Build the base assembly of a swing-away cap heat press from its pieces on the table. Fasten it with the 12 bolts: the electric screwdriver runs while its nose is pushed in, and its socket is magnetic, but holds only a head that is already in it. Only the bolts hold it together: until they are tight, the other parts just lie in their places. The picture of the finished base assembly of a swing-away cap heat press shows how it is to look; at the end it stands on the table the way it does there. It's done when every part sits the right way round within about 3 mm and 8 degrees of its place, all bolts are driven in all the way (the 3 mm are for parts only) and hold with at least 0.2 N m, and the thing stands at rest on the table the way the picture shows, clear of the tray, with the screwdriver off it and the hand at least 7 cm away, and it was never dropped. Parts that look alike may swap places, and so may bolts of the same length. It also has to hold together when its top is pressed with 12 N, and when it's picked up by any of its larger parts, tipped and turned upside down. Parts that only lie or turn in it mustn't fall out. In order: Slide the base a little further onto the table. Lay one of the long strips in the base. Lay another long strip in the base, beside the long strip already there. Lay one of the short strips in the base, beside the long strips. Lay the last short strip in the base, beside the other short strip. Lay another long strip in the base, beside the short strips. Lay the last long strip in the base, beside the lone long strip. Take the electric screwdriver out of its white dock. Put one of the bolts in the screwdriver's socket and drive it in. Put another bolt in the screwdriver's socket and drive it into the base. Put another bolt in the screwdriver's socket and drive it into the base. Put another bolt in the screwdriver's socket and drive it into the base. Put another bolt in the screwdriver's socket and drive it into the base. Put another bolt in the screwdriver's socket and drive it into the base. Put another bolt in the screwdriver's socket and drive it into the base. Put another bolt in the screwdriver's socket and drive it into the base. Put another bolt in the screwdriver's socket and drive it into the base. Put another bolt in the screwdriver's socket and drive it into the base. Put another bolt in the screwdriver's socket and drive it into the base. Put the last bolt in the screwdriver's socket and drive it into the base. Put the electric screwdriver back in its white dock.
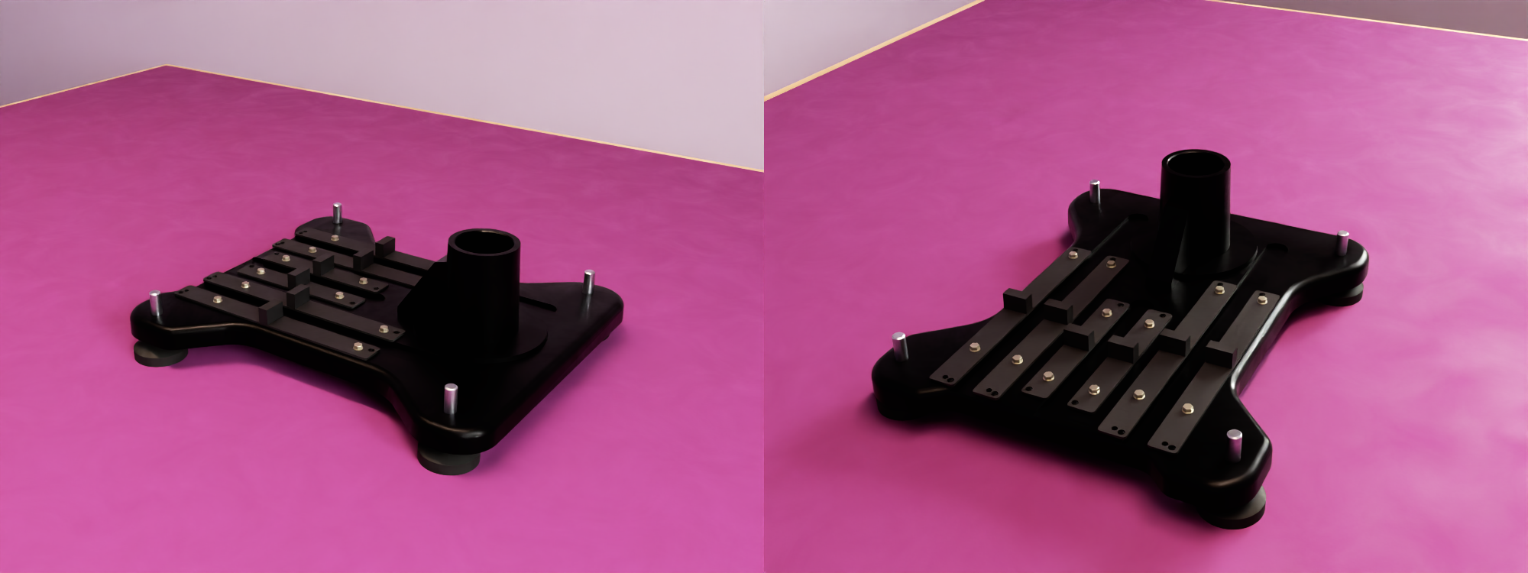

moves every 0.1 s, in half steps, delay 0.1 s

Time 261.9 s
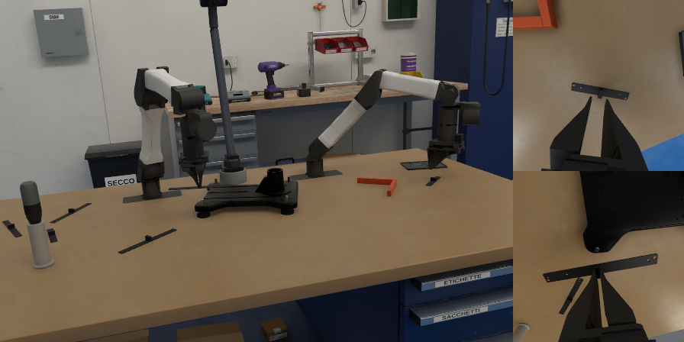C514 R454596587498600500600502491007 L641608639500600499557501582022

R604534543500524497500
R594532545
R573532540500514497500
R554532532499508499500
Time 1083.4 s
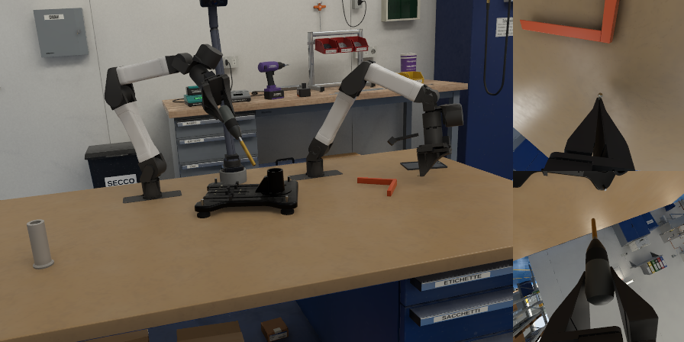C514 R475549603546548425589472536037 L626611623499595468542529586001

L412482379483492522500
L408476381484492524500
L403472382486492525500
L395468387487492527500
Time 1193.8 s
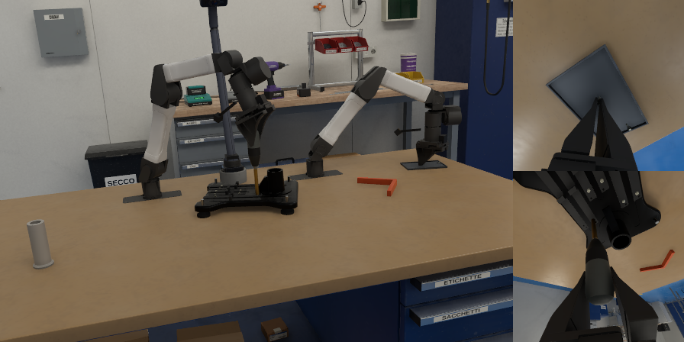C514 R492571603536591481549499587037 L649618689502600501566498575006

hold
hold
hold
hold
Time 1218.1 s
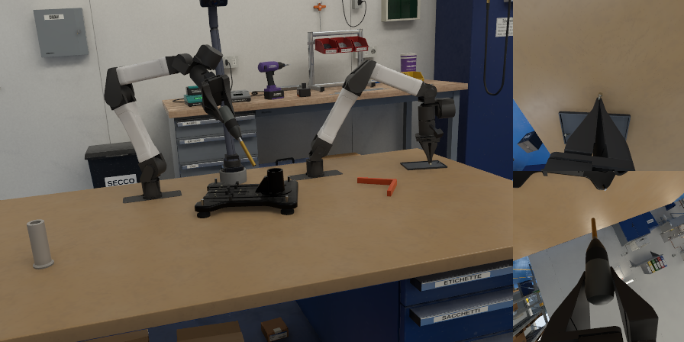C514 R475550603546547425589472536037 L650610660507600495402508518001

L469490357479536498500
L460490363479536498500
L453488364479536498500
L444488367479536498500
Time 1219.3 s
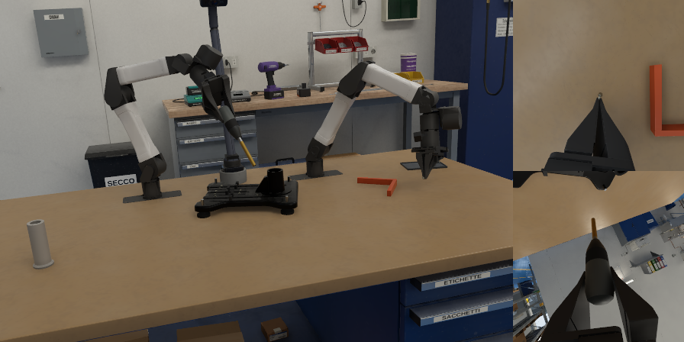C514 R475550603546547425589472536037 L619606601493595468427516566001

L393472403479536507500
L388472411479536507500
L383474419480538508500
L380476421480538508500
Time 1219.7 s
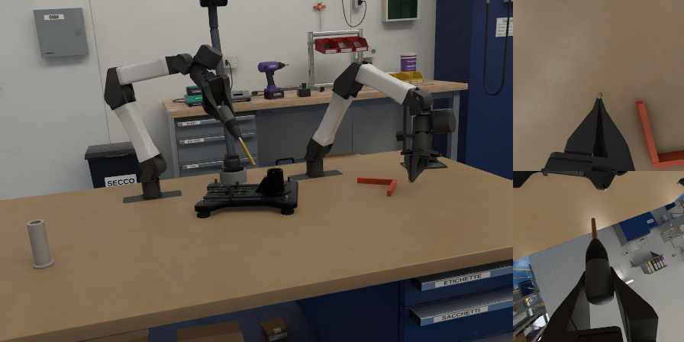C514 R475550603546547425589472536037 L604604589484592464437519575001

L379478423482538510500
L376480431480538511500
L373478440480538511500
L369476447482538513500
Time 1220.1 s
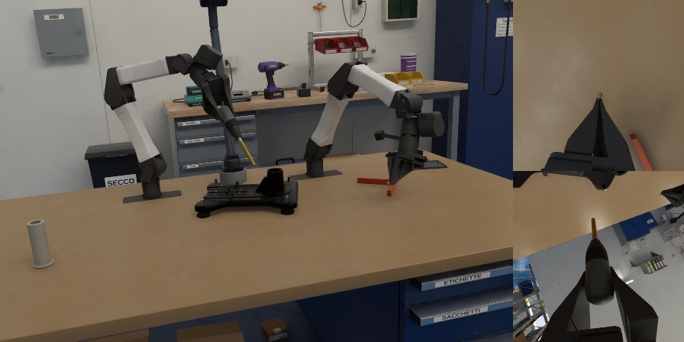C514 R475550603546547425589472536037 L586602579473588462451522585001

L367474454482538513500
L366470458483538514500
L365470462483538514500
L362470468484538515500
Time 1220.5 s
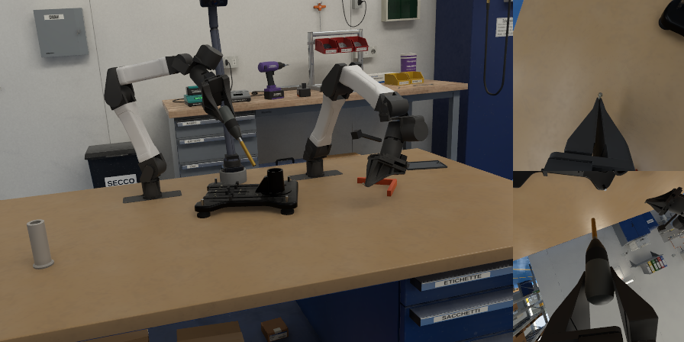C514 R475550603546547425589472536037 L566599573461584463467525591001

L359472473484538515500
L359474482486538517500
L359476493486538517500
L359476502487538518500
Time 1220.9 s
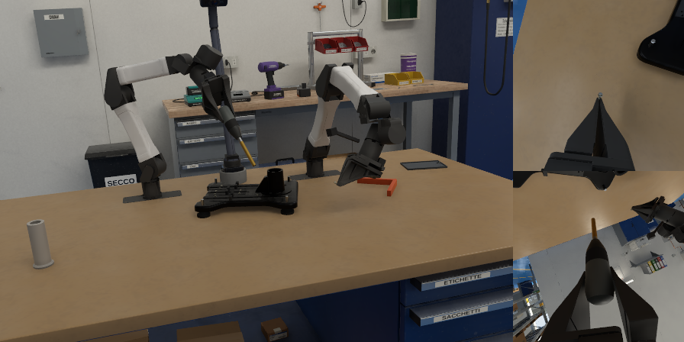C514 R475550603546547425589472536037 L545596570448579467483528595001

L358474510487538518500
L357472517487538518500
L358472522489538520500
L358472527489538520500
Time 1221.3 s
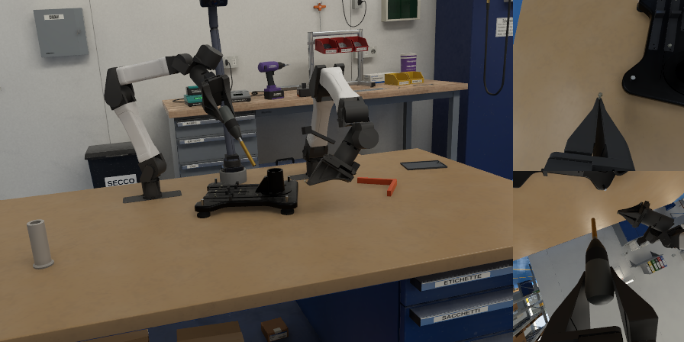C514 R475550603546547425589472536037 L524594573437574476499530595001

L364470533489538520500
L374472537491536520500
L387474542493532516500
L409474542496526513500
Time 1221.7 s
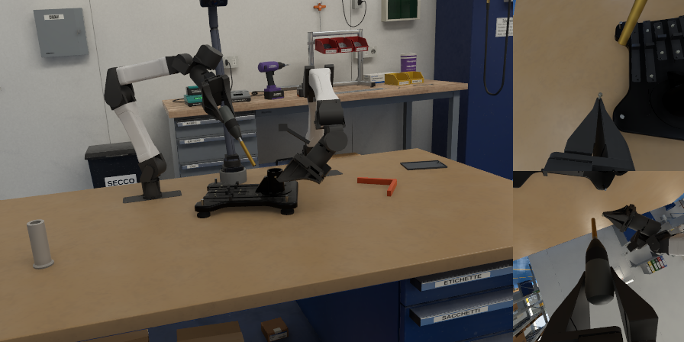C514 R475550603546547425589472536037 L504591578428568486514533593001

L432472539500516508500
L456472529
L473474521500504503500
hold
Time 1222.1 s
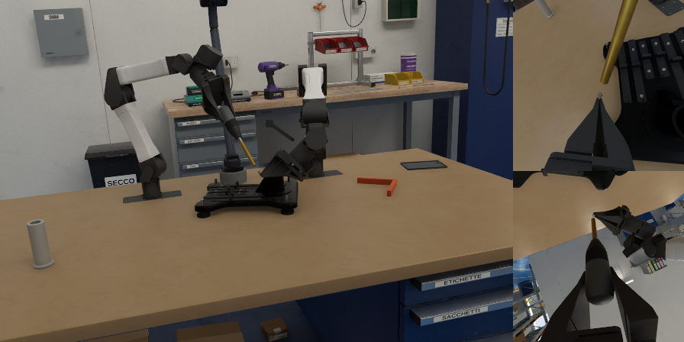C514 R475550603546547425589472536037 L495588583426566491520535592001

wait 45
L497494503501500501500
R513476493494502489500 L496492504499502501500
L496490504
L494490506
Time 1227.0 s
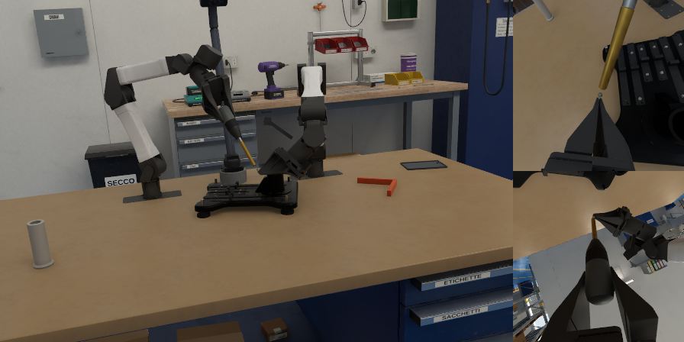C514 R475550603546547425589472536037 L494587584425566492521535591001

R511476492 L496488507501500501500
L494488508
L496490510
L496490510
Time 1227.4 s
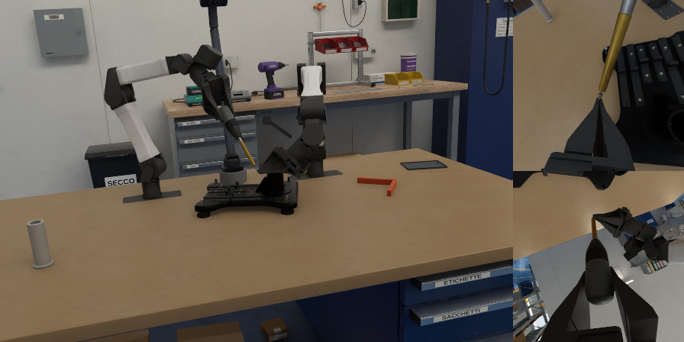C514 R475550603546547425589472536037 L494586584425566491521536591001

L494488508
L493486507501500501500
L494486503
L500488500500500503500
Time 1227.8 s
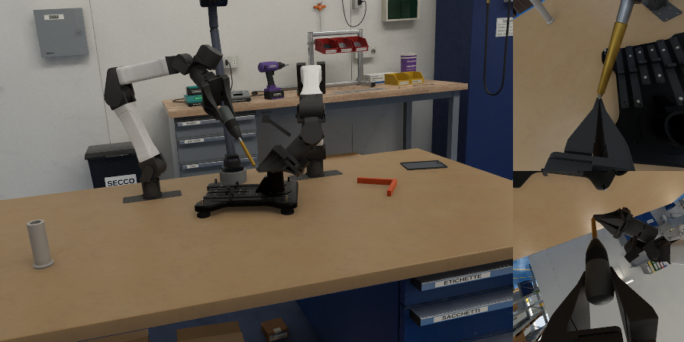C514 R475550603546547425589472536037 L493585585425566492521536591001

L503490500
L506492503
L500492506
L496492507
L493494507
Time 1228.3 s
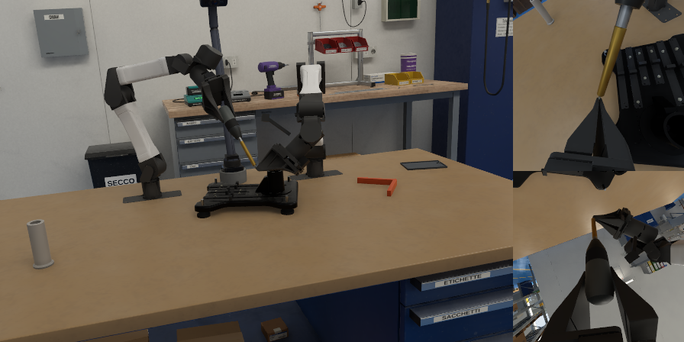C514 R475549603546547425589472536037 L494584585425566491521536591001

L491494506
L494496503
L494498500501500501500
hold
L497498500503500503500
L499496501
L500494500501500501500
L501492501
L500492503500502503500
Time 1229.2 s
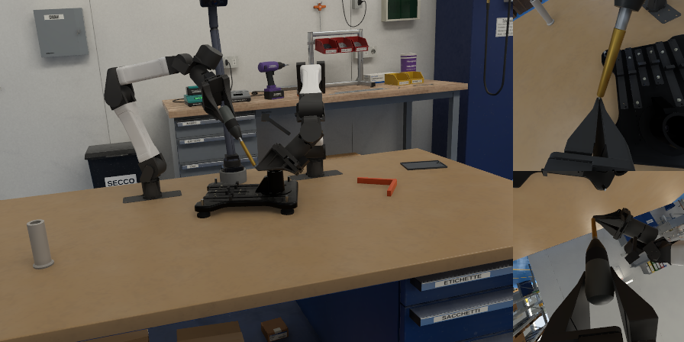C514 R475549603546547425589472537037 L493584585425566491521536591001

L499492504
L494492506
L493492507
L491494506
L491494506501500504500
hold
L494494506
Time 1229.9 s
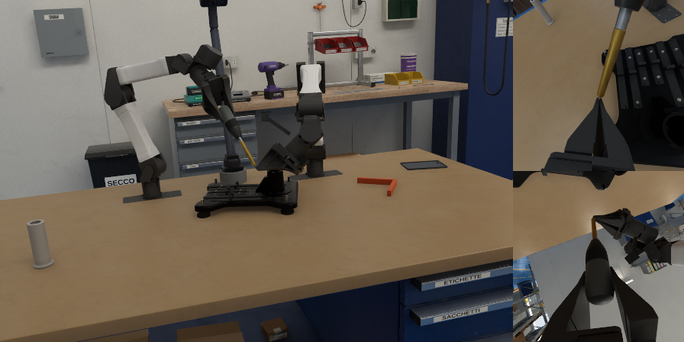C514 R475550603546547425589472536037 L493585585425566492521536591001

L496492504
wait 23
R516474493490494493500 L494488506501502504500
R520474494484482498500 L494486508500504506500
R524474496477466508500 L494484508
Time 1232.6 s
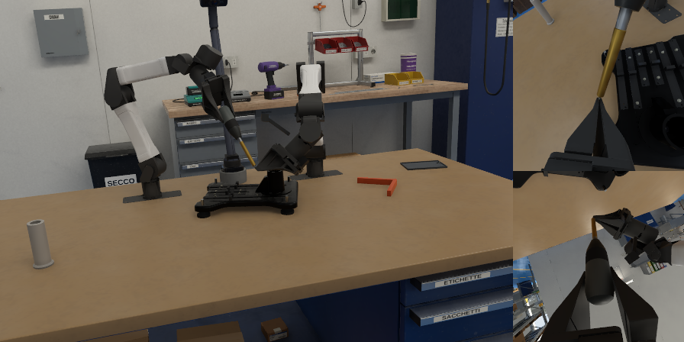C514 R475550603546547425589473537037 L493585586425566491521536591001

R527476499470452515500 L496482507
R527476502464444521500 L499482507
R527476502462438524500 L500482506500502506500
R525478503460436525500
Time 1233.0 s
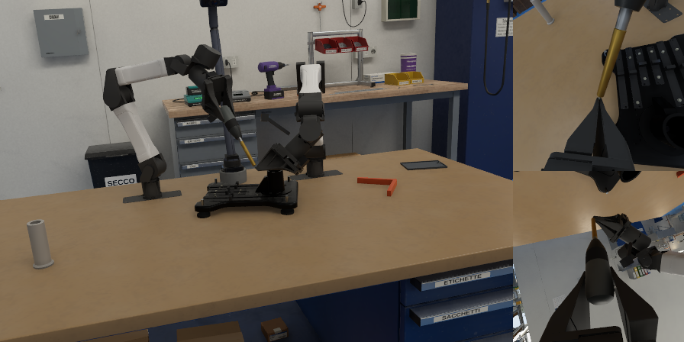C514 R475550603555546430581489557037 L493584585426566491521536591001

R523478503460434525500 L496484507
R521480504460434525500 L490484507
R520480506460436525500 L487486507499502507500
R518484507462436527500
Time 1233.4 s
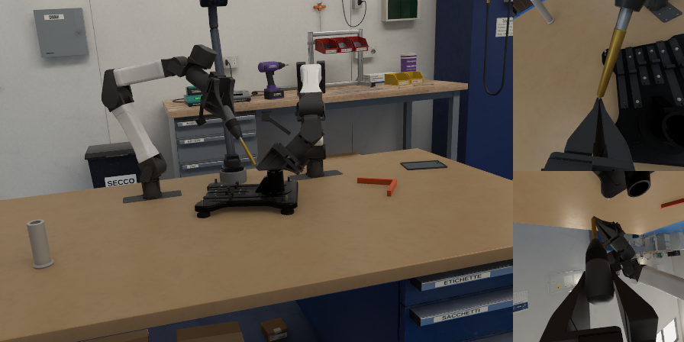C514 R475550604565546439565508575037 L493584585426566491521536591001

R516488507463436528500 L489488506500502506500
R514488506463436528500
R511488506463436528500 L489486506
R513488504464438527500 L489486506
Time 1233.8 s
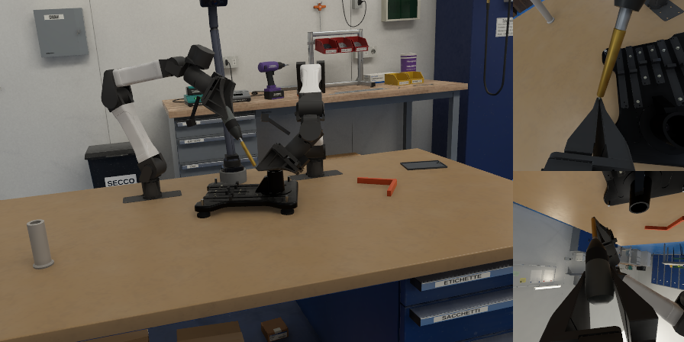C514 R475551604571549450541528587037 L493584585426567491521536591001

R513486502467442524500
R513484499473454518500 L491486506
R513482496480470508500 L496486507
R513478493486482500500
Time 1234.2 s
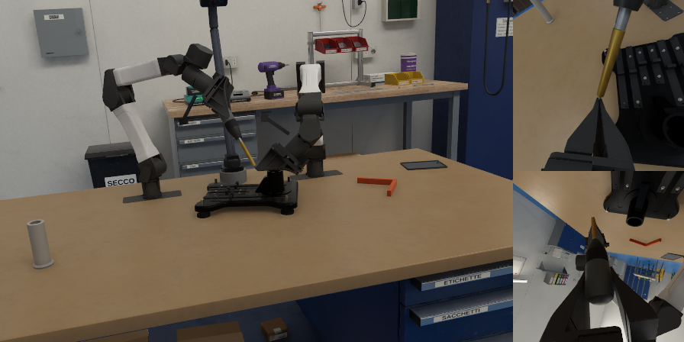C514 R475551604574554461516541590037 L493585585426567491521536591001

R514474492490492493500 L499486504
R514472492492498489500 L501492501500502506500
R516470490490498487500 L503502497499502501500
R516470490 L504508496
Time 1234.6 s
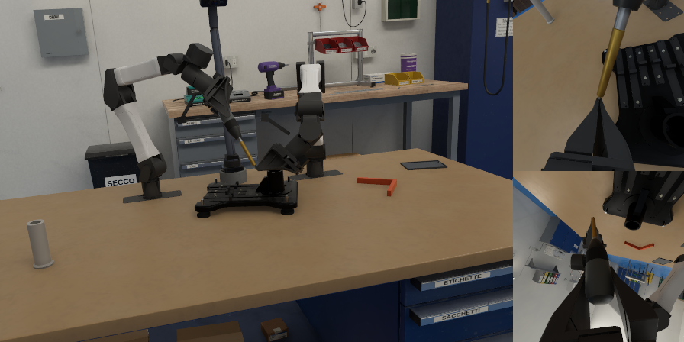C514 R475551604575555463512543589037 L493585585426567490521536591001

L504512493500500500500
L506512494
L506512494
hold
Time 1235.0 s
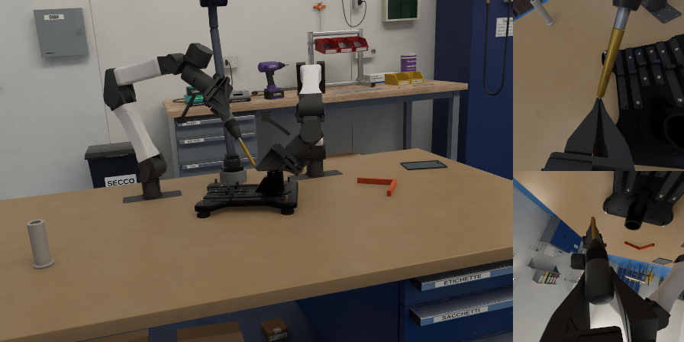C514 R475551604575555463512543589037 L494585585425565491520536591001

hold
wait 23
L504508496497500497500
L503504497499500499514
L501502499499500499511
